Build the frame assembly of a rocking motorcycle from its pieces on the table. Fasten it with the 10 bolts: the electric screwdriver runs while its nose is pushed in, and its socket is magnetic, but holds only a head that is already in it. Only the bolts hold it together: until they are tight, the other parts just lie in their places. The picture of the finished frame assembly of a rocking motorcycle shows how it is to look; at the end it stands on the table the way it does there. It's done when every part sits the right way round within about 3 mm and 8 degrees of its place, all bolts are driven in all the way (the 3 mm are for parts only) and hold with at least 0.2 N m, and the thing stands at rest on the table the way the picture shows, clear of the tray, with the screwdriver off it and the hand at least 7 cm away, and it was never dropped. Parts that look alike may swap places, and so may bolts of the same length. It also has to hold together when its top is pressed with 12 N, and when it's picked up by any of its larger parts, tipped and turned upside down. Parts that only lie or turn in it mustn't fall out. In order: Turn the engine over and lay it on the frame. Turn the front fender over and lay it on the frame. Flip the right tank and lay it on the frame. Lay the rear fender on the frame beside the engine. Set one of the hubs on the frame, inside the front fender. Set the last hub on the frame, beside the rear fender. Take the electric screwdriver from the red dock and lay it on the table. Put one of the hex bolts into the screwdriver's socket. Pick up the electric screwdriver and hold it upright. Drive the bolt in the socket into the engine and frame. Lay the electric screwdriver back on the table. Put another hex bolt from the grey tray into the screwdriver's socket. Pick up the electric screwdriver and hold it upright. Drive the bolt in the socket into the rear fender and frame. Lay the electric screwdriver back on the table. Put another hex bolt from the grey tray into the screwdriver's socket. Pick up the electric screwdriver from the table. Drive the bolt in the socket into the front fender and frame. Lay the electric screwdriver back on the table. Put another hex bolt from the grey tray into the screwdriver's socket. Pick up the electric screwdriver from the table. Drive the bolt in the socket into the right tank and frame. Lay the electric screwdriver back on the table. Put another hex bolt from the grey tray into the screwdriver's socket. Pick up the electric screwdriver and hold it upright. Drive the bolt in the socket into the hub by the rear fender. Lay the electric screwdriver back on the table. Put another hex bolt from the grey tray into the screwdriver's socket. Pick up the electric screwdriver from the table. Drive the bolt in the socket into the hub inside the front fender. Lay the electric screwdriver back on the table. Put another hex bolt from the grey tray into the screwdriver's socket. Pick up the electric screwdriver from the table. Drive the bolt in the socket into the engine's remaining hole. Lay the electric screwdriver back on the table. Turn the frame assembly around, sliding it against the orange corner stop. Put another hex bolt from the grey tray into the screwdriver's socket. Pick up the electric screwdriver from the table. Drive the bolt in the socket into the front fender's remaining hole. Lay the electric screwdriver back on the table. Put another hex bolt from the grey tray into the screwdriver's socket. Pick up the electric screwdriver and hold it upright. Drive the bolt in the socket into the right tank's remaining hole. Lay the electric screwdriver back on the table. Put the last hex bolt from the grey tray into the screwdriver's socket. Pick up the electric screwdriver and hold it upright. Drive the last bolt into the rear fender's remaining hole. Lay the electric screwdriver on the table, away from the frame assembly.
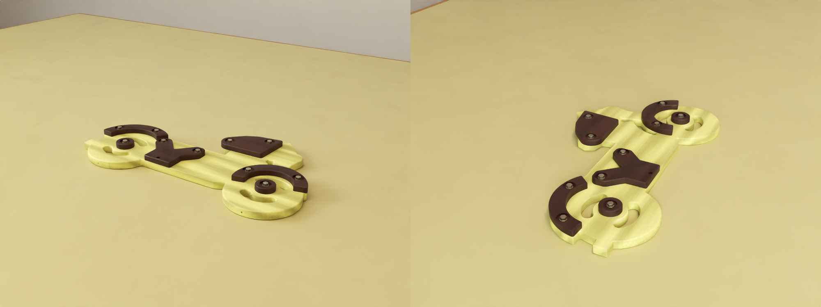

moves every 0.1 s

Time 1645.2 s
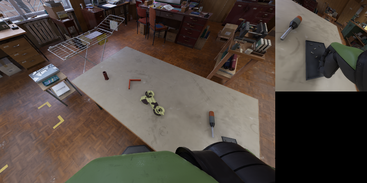C554 R672691258490599511570499572000t518540604i520554606m507544565r490541557e615593221 E495554

Rm500501498r500501499
hold
R499498500500500501500t500503499r499501499
R500492500499499502500i500497498
R500485500498498503500
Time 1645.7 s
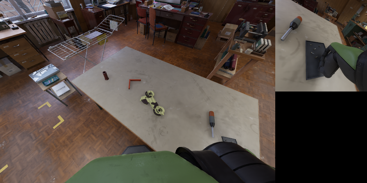C554 R672691257489599511570500572000t518540605i520553607m507545563r490542556e616591220 E495554

R500478501498495505500t501502499i500498499
R499476501499493506500
R499479500501493506500
R500486500502495506500t500503499
R500492499502498503500r500500501
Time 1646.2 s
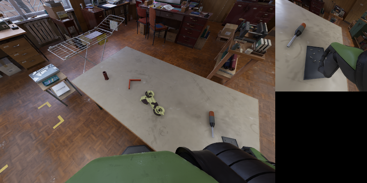C554 R672680258478597508562507578000t518540605i519554607m507545563r489543556e621581221 E495554

Rm500500501
R499499500i500497499
hold
hold
hold
hold
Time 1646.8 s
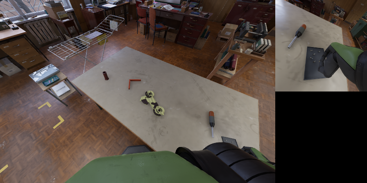C554 R672680258478597509561507579000t518541605i519553607m507545564r489543557e620582221 E495554

hold
hold
hold
hold
Ri501497498
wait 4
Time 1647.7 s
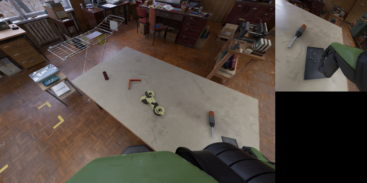C554 R672680258478597509561507579000t518541605i519553607m507545564r489543557e620582221 E495554

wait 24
Rt501503499
hold
hold
hold
hold
hold
hold
hold
hold
hold
hold
hold
hold
hold
hold
hold
hold
hold
hold
hold
hold
hold
hold
hold
R500501505500502500500
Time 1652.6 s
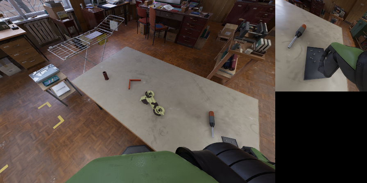C554 R672680258478597509562507579000t518541606i519553607m507545564r489543557e620582221 E495554

R499504512499505499500
R498504523500509500500
R495503532501513501500
R494502534500514499500
R494504528499514497500
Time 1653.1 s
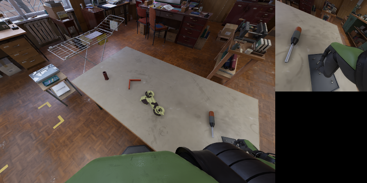C554 R670682271481597513576506565000t518541606i519553607m507545564r489543557e622580223 E495554

R496504519497512494500
R497504512496510491500
R498502507494509489500
R496500505494509489500
R495497503494509489500
